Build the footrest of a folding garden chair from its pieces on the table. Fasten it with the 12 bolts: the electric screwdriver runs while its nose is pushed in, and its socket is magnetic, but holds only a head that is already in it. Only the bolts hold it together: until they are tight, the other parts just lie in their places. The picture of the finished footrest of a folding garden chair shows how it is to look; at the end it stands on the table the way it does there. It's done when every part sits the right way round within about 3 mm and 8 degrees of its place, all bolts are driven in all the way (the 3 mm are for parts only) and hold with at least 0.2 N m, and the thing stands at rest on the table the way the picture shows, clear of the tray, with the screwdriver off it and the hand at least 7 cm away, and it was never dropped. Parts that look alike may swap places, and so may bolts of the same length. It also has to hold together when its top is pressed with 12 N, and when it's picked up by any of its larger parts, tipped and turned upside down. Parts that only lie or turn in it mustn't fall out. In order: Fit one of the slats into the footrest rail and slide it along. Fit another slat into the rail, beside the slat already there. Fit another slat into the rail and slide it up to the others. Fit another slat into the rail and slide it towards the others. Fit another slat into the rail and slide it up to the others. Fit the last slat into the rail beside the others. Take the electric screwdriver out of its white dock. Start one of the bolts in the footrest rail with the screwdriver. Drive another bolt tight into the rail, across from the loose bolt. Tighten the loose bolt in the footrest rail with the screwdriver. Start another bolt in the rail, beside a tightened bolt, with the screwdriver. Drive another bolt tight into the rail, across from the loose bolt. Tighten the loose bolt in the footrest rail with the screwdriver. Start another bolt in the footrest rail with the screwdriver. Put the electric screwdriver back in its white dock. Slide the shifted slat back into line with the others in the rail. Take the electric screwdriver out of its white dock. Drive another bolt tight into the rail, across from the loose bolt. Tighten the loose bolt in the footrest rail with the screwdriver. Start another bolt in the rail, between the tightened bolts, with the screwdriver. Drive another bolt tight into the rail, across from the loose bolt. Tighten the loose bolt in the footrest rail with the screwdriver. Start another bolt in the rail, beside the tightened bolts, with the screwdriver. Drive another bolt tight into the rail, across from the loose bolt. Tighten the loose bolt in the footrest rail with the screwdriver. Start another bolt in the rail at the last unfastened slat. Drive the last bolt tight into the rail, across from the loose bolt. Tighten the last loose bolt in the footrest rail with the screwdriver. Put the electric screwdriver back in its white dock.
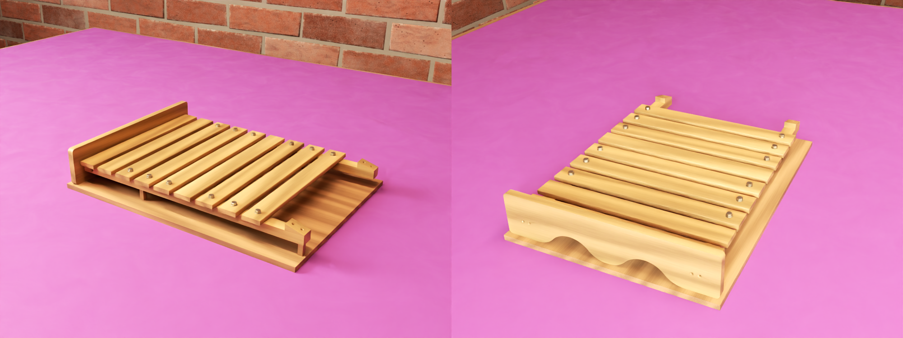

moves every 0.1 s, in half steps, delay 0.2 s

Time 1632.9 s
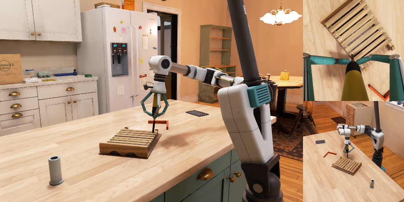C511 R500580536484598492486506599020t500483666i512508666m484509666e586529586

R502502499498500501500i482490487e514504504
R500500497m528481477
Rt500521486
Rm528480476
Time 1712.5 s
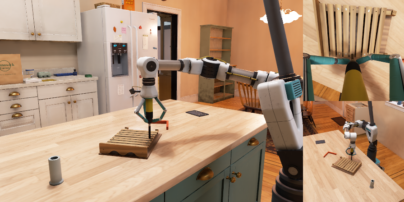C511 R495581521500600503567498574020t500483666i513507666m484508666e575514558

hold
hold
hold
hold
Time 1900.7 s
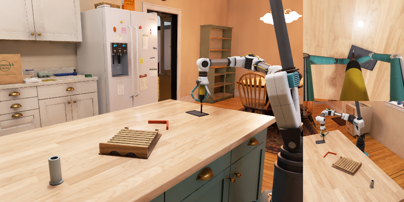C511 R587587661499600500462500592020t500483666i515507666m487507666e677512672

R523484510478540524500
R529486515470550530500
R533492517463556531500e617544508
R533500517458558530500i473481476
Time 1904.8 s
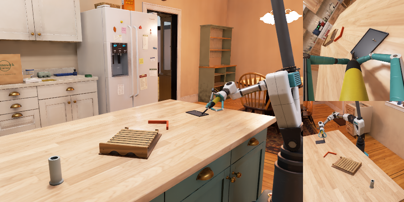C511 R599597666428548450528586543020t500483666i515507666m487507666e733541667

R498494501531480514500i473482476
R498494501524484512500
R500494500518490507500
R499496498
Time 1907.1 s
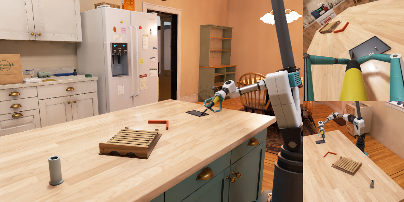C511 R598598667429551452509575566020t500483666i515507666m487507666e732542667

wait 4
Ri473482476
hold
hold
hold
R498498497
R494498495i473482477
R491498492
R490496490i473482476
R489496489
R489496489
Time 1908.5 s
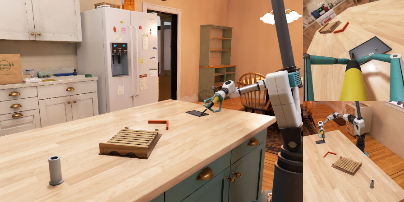C511 R597598667429551452509575566020t500483666i515507666m487507666e731542667

R487496490
R490496490
R491496492
R494496492
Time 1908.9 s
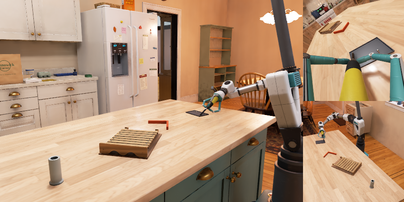C511 R595598665429551452509575566020t500483666i515507666m487507666e730542668

R495496494
hold
hold
R503496498496504495500
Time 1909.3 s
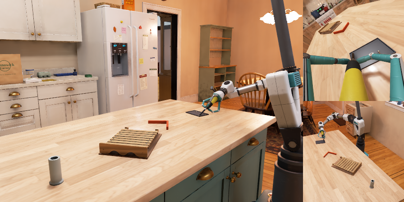C511 R594598665429551452509575566020t500483666i515507666m487507666e729543668

R506496501488510491500
R507496499486512488500i473482477
hold
R500496497
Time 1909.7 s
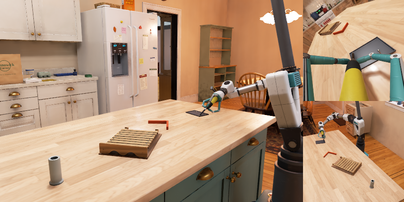C511 R595598665429551452514578561020t500483666i515507666m487507666e730542668

R496496495i473482476
R494496495
hold
R496496495
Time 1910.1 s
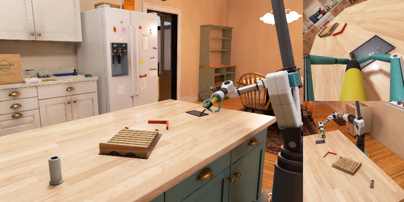C511 R594598665429551452517579560020t500483666i515507666m487507666e730542668

R498494497
hold
R496492495
R498490497
R500490497
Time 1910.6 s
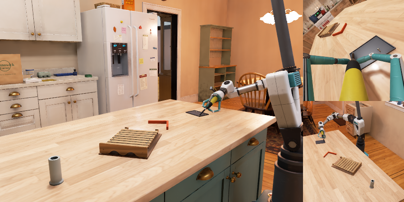C511 R594597665429552452517578560020t500483666i515508666m487507666e729542668

R503490498
R507492499
R510490500
R510486500
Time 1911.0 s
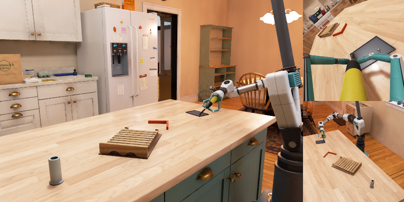C511 R594596665429552452517578560020t500483666i515508666m487507666e729542668

R512484496
R513484490
R510488490
R507492492
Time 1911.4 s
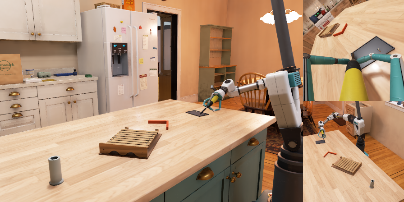C511 R596595664429552452517578560020t500483666i515508666m487507666e731541667

hold
hold
hold
hold
R500496497
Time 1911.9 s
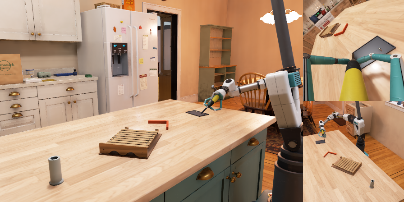C511 R597594664429552452517578560020t500483666i515508666m487507666e732541667

hold
hold
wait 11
Ri474481477
hold
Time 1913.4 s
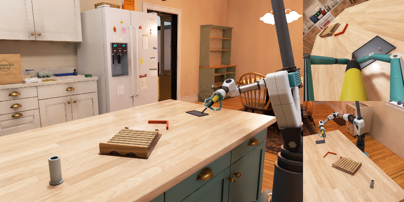C511 R597594664429552452517578560020t500483666i515508666m487507666e732541667

R497498500505496504500i474481476
R494502502513492507500
R491506505516488511500
R491508505517488509500
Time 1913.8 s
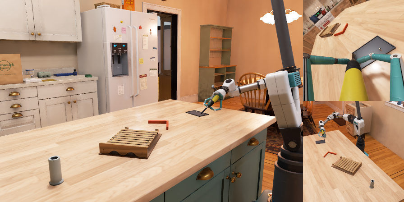C511 R597594664429551452515578561020t500483666i515507666m487507666e732541667

R492508503
R494508499507496502500
R496506498
hold
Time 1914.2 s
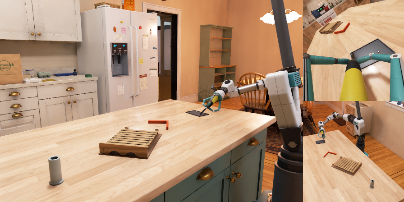C511 R595596665429551452508574567020t500483666i515507666m487507666e730542668

R498498497
R498496494
R497496492
R495498494
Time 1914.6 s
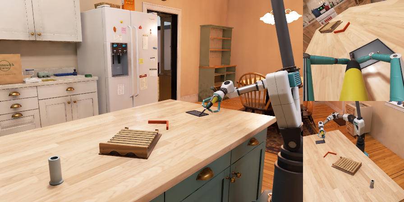C511 R595597665429551452507573568020t500483666i515507666m487507666e729543668

R496496495
R498494497
R499492496
R499490496
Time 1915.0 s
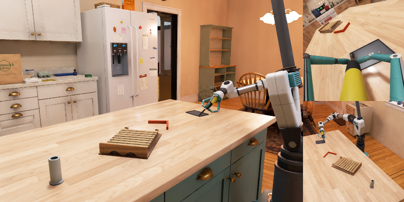C511 R594598664429551452507573568020t500483666i515507666m487507666e729543668

hold
R503490498
R506492501
R508492501
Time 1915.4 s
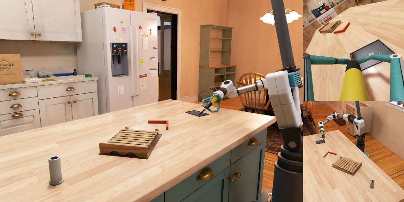C511 R594597664429551452507573568020t500483666i515507666m487507666e729543668

R510490500
R512488499
R512484493
R514484489
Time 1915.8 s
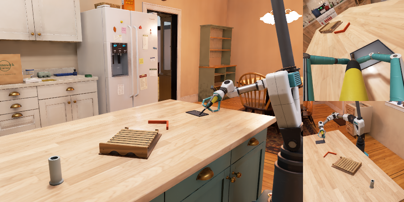C511 R595596665429551452507573568020t500483666i515507666m487507666e730542668

R511488489
hold
hold
hold
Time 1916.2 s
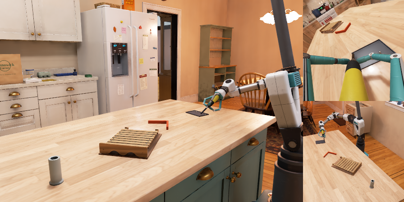C511 R597594664429551452507573568020t500483666i515507666m487507666e732542667

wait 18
R497496500503498500500
R492500503508496504500
R488504504509494505500
R488508504511492507500
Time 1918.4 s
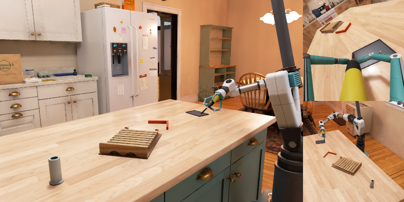C511 R597594664429551452506573568020t500483666i515507666m487507666e732542667

R492508503508494504500
R496508501e491500505
R499506498
R498502497503500500500
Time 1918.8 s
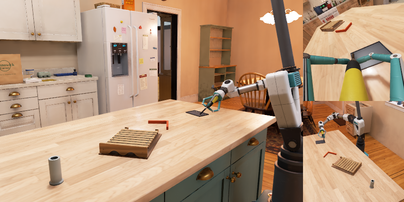C511 R595596665429551452501569572020t500483666i515507666m487507666e730543668

hold
R498498494
R497496492
hold
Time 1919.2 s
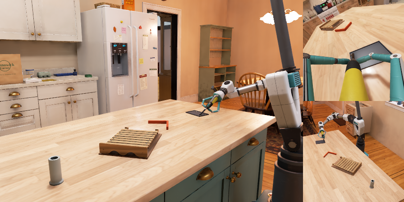C511 R595597665429551452500569573020t500483666i515507666m487507666e730543668

R496496495
R498494497
R499492496
R499490496
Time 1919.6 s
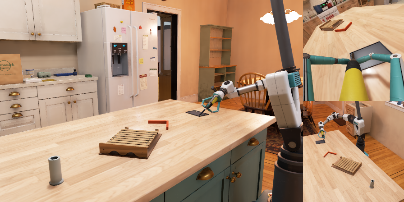C511 R594597664429551452500569573020t500483666i515507666m487507666e729543668

R499490496
hold
R503492500
R507492502
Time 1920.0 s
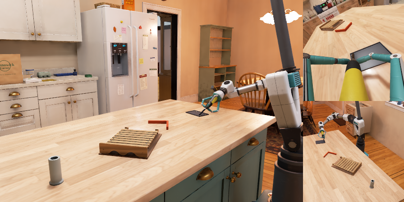C511 R594597664429551452500569573020t500483666i515507666m487507666e729543668

R510488503
R510488500
R512486496
R514486492
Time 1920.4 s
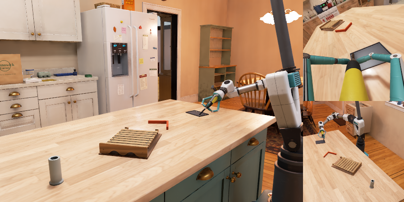C511 R595596665429551452500569573020t500483666i515507666m487507666e730542668

R513488490
R508490491
hold
hold
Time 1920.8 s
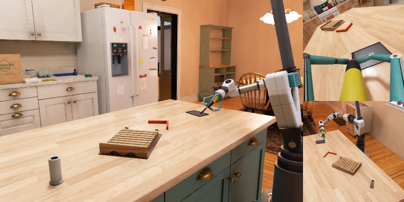C511 R597594664429551452500569573020t500483666i515507666m487507666e732542667

hold
R500496497
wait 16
R500488497
R500472497
R500454497i473482476
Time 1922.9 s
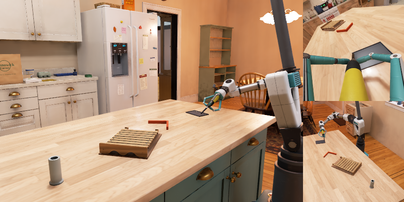C511 R597594664429551452500569573020t500483666i515507666m487507666e732541667

R500438497
R500434497
R500440497
R500454497
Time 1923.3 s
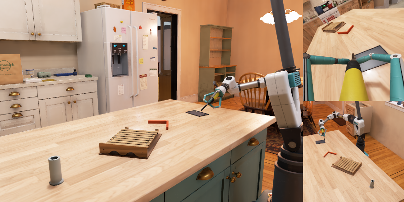C511 R597586664429551452501569573020t500483666i515507666m487507666e733540667

hold
hold
R499492496
hold
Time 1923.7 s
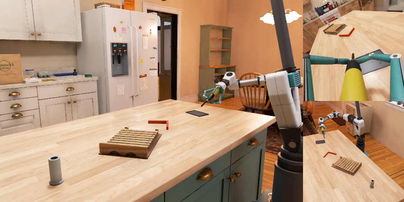C511 R597581664429551452501569573020t500483666i515507666m487507666e733539667

hold
R500496497
B500501500
B500506500
B500515500
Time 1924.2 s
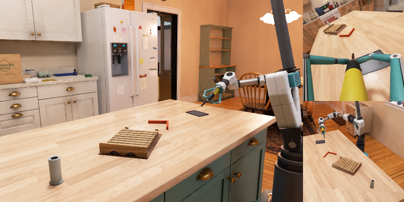C511 R597580663429551452500569573020t500483666i515507666m487507666e733539667

B500525500
B500534500
B500542500
B500549500
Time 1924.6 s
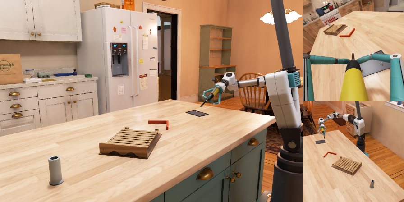C511 R592581659429551452500569572020t500483666i515508666m487507666e726538660

B499554500
B499558500
B500562500
B500566500
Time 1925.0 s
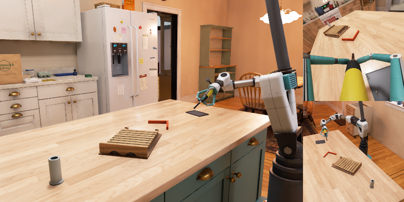C511 R576580640429552452500568573020t500483666i515507666m487507666e711539642

B500570501
B500572501
B500572500
B499570500
